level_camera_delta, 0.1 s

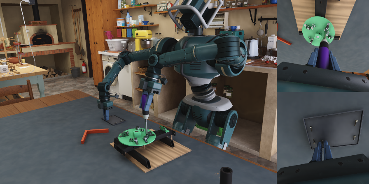R -233 568 1398, 0 100 0, 68 0 -73, 7. L 10 351 975, -30 94 -17, 48 0 -88, 29. Base. Camera 584, -1 28 96, 100 5 0

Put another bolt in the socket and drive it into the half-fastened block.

R500500500500500500501 L500502500500500500471 B500500500
